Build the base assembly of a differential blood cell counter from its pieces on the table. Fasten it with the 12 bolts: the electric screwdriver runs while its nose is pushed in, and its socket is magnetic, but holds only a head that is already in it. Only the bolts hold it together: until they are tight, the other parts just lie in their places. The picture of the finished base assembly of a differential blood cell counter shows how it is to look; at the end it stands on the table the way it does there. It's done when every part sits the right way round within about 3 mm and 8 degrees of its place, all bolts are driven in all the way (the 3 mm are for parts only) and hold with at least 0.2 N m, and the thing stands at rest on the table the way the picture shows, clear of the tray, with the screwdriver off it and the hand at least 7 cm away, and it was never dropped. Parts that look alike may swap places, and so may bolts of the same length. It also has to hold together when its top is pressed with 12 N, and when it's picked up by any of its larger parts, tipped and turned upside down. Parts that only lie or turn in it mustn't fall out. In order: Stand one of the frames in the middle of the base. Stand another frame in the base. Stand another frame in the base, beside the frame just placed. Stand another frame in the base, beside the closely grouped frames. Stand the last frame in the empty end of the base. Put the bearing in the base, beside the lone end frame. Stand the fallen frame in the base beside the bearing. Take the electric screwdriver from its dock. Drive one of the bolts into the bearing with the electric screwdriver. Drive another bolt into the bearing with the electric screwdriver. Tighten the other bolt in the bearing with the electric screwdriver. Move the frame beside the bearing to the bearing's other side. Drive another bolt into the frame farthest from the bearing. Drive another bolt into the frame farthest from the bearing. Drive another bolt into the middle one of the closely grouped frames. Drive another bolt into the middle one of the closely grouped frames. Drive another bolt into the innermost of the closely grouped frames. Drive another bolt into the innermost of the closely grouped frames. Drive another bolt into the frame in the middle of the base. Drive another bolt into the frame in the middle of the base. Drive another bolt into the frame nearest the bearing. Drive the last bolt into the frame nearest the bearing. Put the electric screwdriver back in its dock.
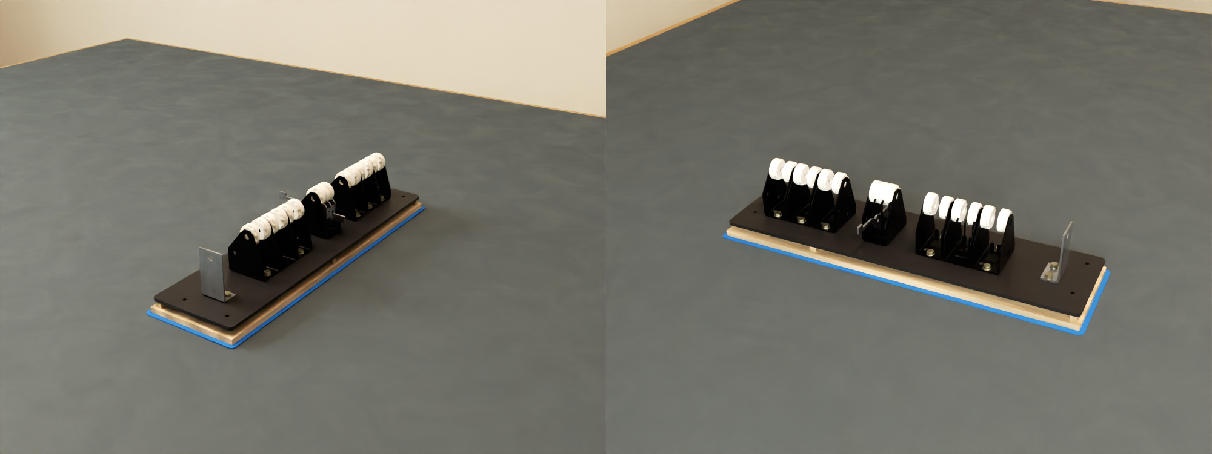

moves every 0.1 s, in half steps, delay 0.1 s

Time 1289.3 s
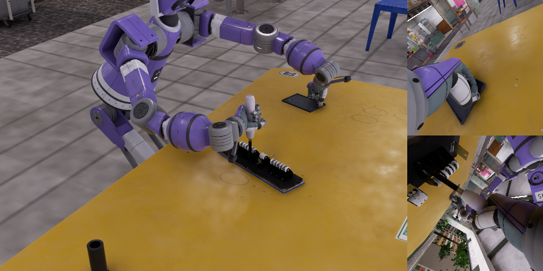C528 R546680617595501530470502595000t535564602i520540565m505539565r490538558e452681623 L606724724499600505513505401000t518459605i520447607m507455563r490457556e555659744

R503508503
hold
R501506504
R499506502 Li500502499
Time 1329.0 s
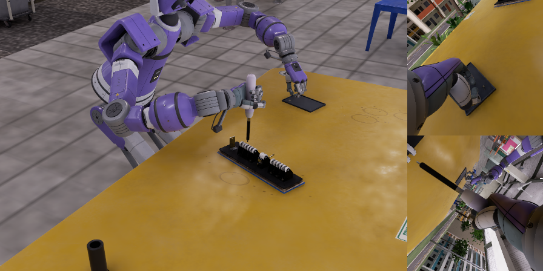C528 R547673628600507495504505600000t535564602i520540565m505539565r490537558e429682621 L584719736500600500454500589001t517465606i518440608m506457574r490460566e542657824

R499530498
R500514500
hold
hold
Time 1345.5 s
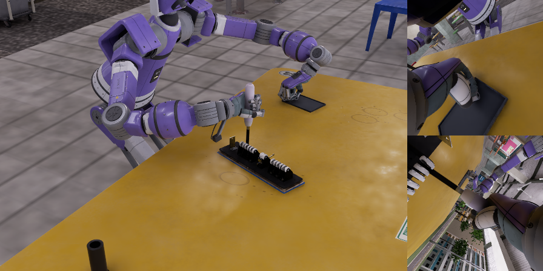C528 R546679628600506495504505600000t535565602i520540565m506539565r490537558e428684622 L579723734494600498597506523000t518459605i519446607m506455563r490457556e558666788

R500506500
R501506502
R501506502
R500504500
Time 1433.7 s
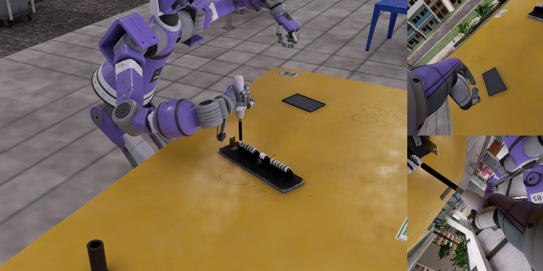C528 R538668627595501530470503595000t535565602i520540565m505539565r490537558e437680621 L578672754500600500426500568001t517465606i518441607m507456574r490460566e529644836

hold
Ri501507494m500508495
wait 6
Rm501508494r499507495
hold
hold
Ri501506493m500508494
hold
Ri500506493
hold
hold
Rm499508494
hold
hold
hold
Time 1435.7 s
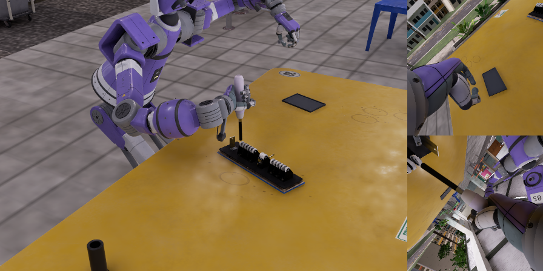C528 R538668627595501530470503595000t535565602i520540565m505539565r490537559e437680621 L578672754500600500426500568001t517465606i518441607m507456574r490460566e529644836

hold
R500498500
R500488500
R500474500
R500454500
R499438502i501506493
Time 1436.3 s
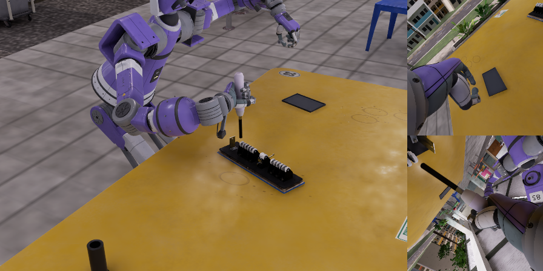C528 R538661627595501530470503595000t535565602i520540565m505539565r490537559e438678620 L578672754500600500426500568001t517465606i518441607m507456574r490460566e529644836

R499438502m500508495
R498452501
R500470500r500507494
R500488500
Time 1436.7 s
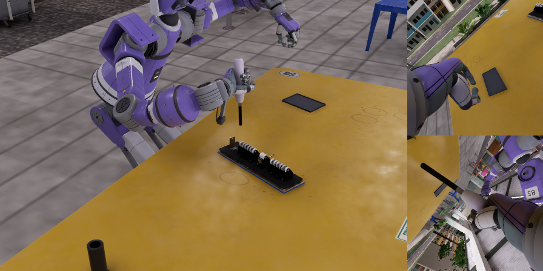C528 R538653627595501530470503595000t535565602i520540565m505539565r490537559e439674618 L578672754500600500426500568001t517465606i518441607m507456574r490460566e529644836

hold
hold
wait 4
B500498500
B500493500
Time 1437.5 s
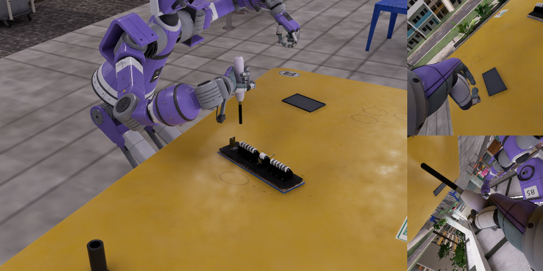C528 R538652627595501530470503595000t535565602i520540565m505539565r491537559e439674618 L578672754500600500426500568001t517465606i518441607m507456574r490460566e529644836

Rr499507494 B499485500
Rm501508494 B499478500
B499472500
B499468500
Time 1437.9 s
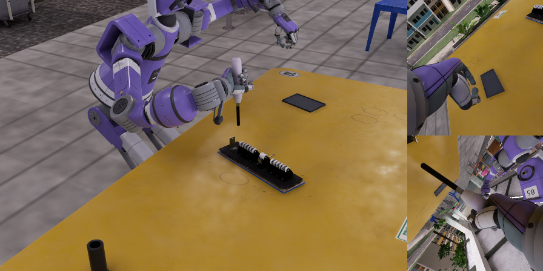C528 R533652621596501530470503595000t535565602i520540565m506539565r490537558e435674612 L573672747500600500426500568001t517465606i518441607m507456574r490460566e524644829

Rr499507495 B499465500
B499465500
Rm499508495 B499466500
B498469500
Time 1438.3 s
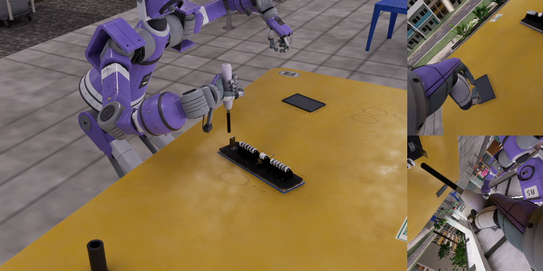C528 R526652610596501530470503595000t535565602i520540565m506539565r490537559e426674600 L566672737500600500426500568001t517465606i518441607m507456574r490460566e516644817

B498473500
B499478500
Ri500506493 B500485500
B500492500
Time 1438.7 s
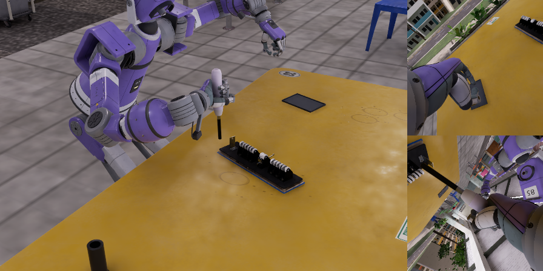C528 R519652602595500530470503595000t535565602i520540565m505539565r490537559e421674592 L559672728500600500426500568001t517465606i518441607m507456574r490460566e511644810

hold
hold
hold
Rm500508494
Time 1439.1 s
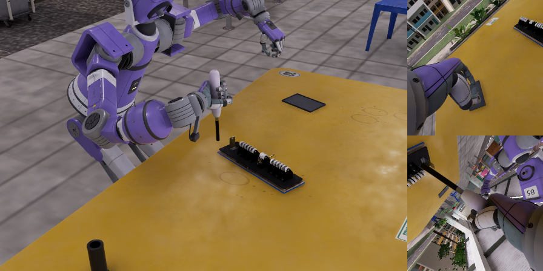C528 R519652601595501530470503595000t535565602i520540565m505539565r490537559e421674592 L559672727500600500426500568001t517465606i518441607m507456574r490460566e511644809

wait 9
Ri501506493
hold
hold
hold
hold
hold
hold
hold
R499498498
R497494488501504502500
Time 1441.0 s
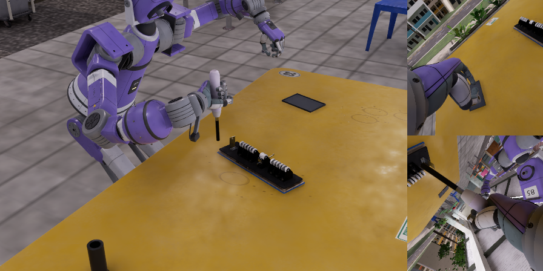C528 R519652601595501530470503595000t535565602i520540565m505539565r490537559e421674592 L559672727500600500426500568001t517465606i518441607m507456574r490460566e511644809

R493492475501510502500
R488494447499518502500
R482498426499526502500
R477500411501532502500m500508495
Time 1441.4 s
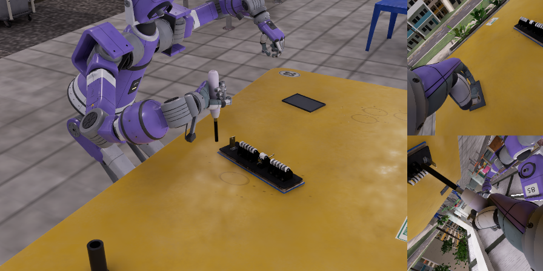C528 R517652593598501521479503598000t535565602i520540565m505539565r490537559e416673591 L559672727500600500426500568001t517465606i518441607m507456574r490460566e511644809

R476502405501534502500
R476502407499534502500
R476500405499534502500
R474500406501534502500r500507494
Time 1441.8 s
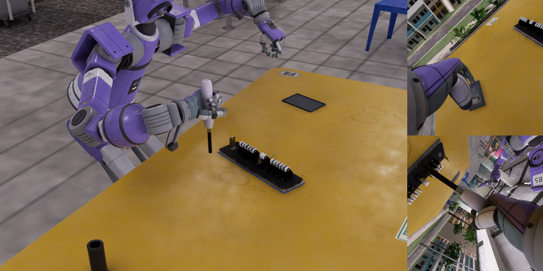C528 R512652572600502497503503600000t535565602i520540565m505539565r490537559e409670590 L559672727500600500426500568001t517465606i518441607m507456574r490460566e511644809

R470500407501536502500
R467500410501536502500
R465500410501536502500
R465502410501536502500
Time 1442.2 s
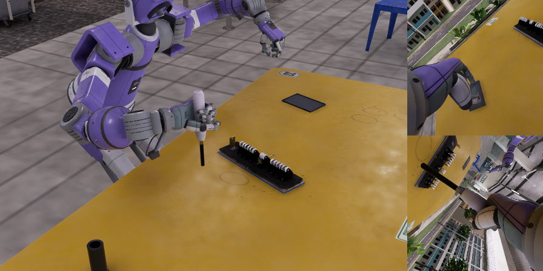C528 R506652552596502473527502596000t535565602i520540565m505539565r491537559e404668590 L559672727500600500426500568001t517465606i518441607m507456574r490460566e511644809

R461500411499536502500
R456500415499536502500
R448500417501538502500
R445502422501538502500
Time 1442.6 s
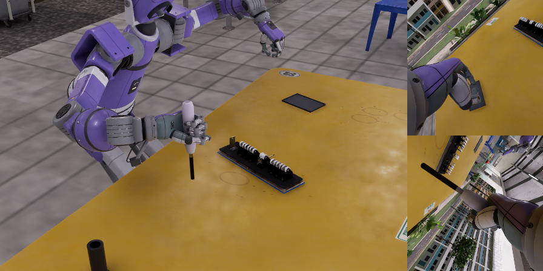C528 R497652533586503450550503586000t535565602i520540565m505539565r491537559e399666590 L559672727500600500426500568001t517465606i518441607m507456574r490460566e511644809

R442500418501538502500r499507495
R441502421501538504500
R437500424501538504500m500508494
R433500429501538502500
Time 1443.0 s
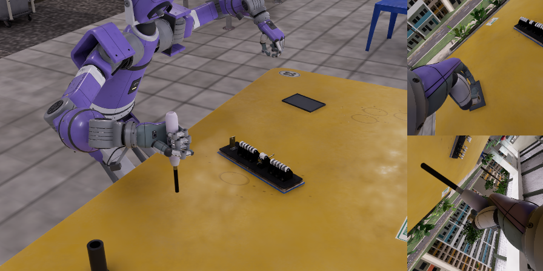C528 R482653514567504426574504567000t535565602i520540565m506539565r490537559e392663591 L559672727500600500426500568001t517465606i518441607m507456574r490460566e511644809

R428500435500536500500
R427502437502536501500
R425500440502536501500
R421500441501536502500
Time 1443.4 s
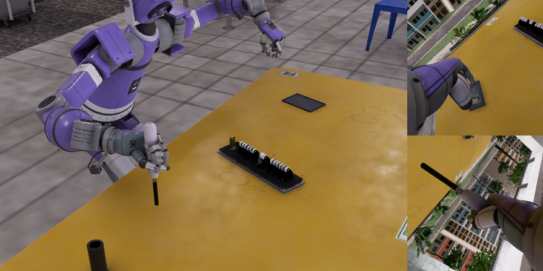C528 R469653501549504413587504549000t535565602i520540565m506539565r490537559e386660592 L559672727500600500426500568001t517465606i518441607m507456574r490460566e511644809

R420500443501536502500
R420500445501534502500
R421500447501534502500i500507493
R417500448501536502500
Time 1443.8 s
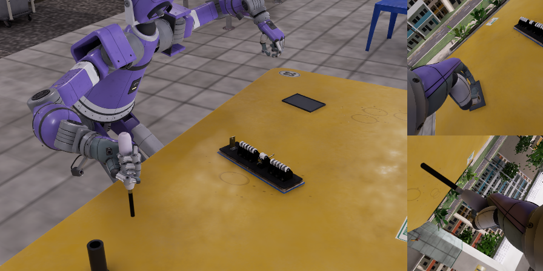C528 R451653489527504404596505527000t535565602i520540565m506539565r490537559e382656593 L559672727500600500426500568001t517465606i518441607m507456574r490460566e511644809

R418500452502534501500
R421502453502532501500
R427504454501530502500
R448514469501522502500
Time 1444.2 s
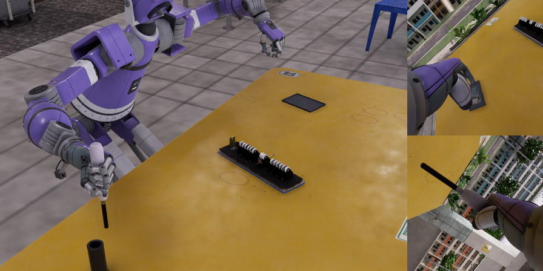C528 R434654479503505400600506503000t535565602i520540565m506539565r490537559e381654593 L559672727500600500426500568001t517465606i518441607m507456574r490460566e511644809

R470522483502512499500m500508495
R488518495
hold
hold
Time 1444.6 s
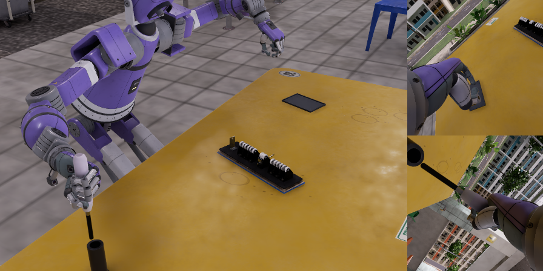C528 R428657475496505400600505496000t535565602i520540565m506539565r490537559e382655593 L559672727500600500426500568001t517465606i518441607m507456574r490460566e511644809

Rr499507494
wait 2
R501500502502500499500
Ri501506493
hold
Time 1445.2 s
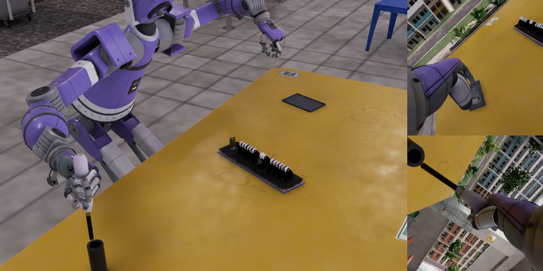C528 R428657475495505400600505496000t535565602i520540565m506539565r490537559e382654593 L559672727500600500426500568001t517465606i518441607m507456574r490460566e511644809

R498498501
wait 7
Rr499507495
hold
Rm499508494
hold
hold
hold
hold
hold
Rm500508495
hold
Rr500507495
hold
R501506502
R504516501m501508494
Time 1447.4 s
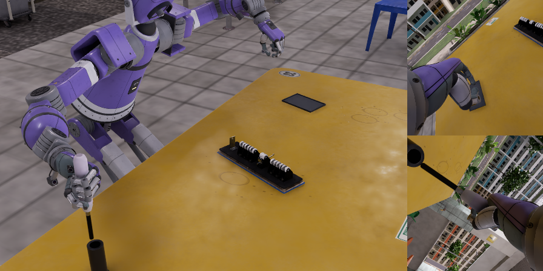C528 R428657475495505400600505496000t535565602i520540565m505539565r490537559e382655593 L559672727500600500426500568001t517465606i518441607m507456574r490460566e511644809

R509532502
R506544500i501507494
R502554501
R498556501
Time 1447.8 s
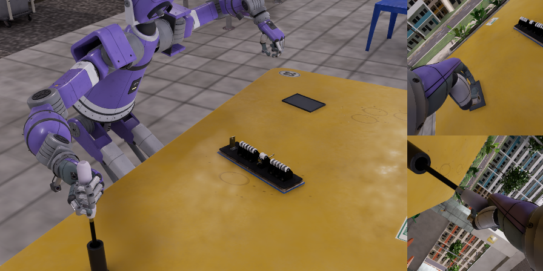C528 R429666475496505400600505496000t535565602i521540565m506539565r490537559e383660593 L559672727500600500426500568001t517465606i518441607m507456574r490460566e511644809

R500556500r499507494
R500556500m499508495
R500552500
R501544502
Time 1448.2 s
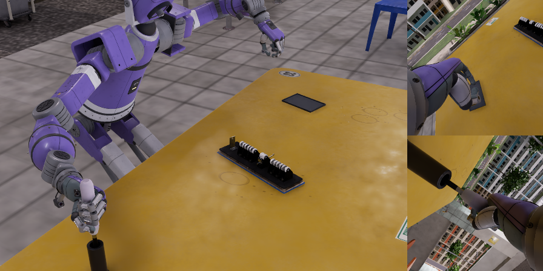C528 R429676475496505400600505496000t535565602i521540565m506539565r490537559e386668594 L559672727500600500426500568001t517465606i518441607m507456574r490460566e511644809

R501528502i500506493
hold
hold
hold
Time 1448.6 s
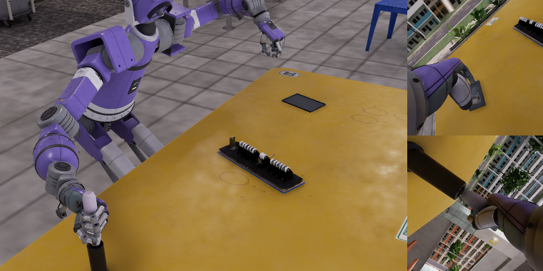C528 R429681475496505400600505496000t535565602i520540565m505539565r490537559e387671595 L559672727500600500426500568001t517465606i518441607m507456574r490460566e511644809

hold
Rm500508494
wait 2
R498500501
R498504501
R500508500i501506493
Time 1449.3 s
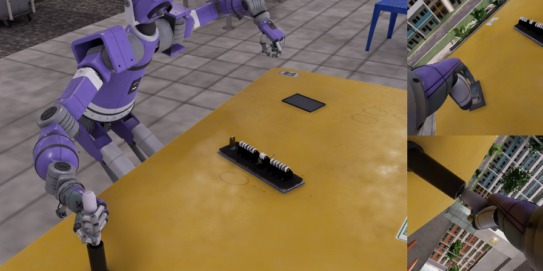C528 R429682475495505400600505496000t535565602i520540565m505539565r490537559e387671595 L559672727500600500426500568001t517465606i518441607m507456574r490460566e511644809

R500510500
R500510500
R500512500
R500510500
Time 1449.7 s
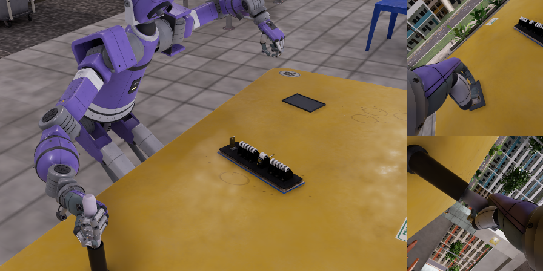C528 R429684475496505400600505496000t535565602i520540565m505539565r490537559e388673595 L559672727500600500426500568001t517465606i518441607m507456574r490460566e511644809

R500496500
hold
Rm500508495
hold
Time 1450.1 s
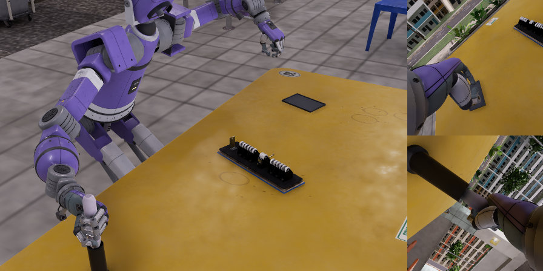C528 R429683475496505400600505496000t535565602i520540565m505539565r490537559e388672595 L559672727500600500426500568001t517465606i518441607m507456574r490460566e511644809

Rr500507495
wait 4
R502500499
hold
R504502499
R502502501
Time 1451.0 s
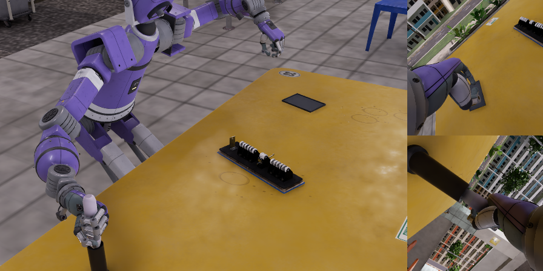C528 R429683475496505400600506496000t535565602i520540565m505539565r490537559e389672595 L559672727500600500426500568001t517465606i518441607m507456574r490460566e511644809

Ri500507494
R499500502
hold
R498500501r499507494
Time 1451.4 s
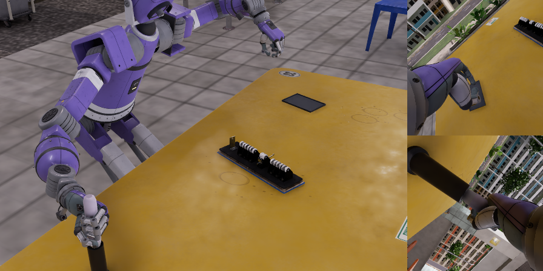C528 R429684476496505400600506496000t535565602i520540565m505539565r490537559e388672595 L559672727500600500426500568001t517465606i518441607m507456574r490460566e511644809

R498500499
R497500497
R499498496
R501498496
